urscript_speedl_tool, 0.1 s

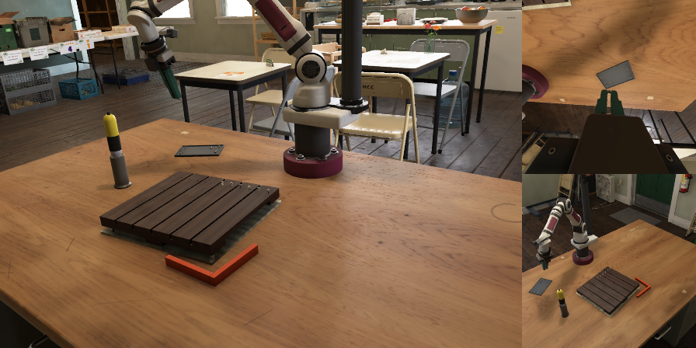R -272 287 1342, 20 94 27, -78 -1 62, 6. Camera 506, -3 38 92, 100 7 0

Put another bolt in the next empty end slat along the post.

speedl(in_tool([0.068, -0.126, -0.133, 0.16, 0.40, 0.56]), a=5)
rq_move(255)
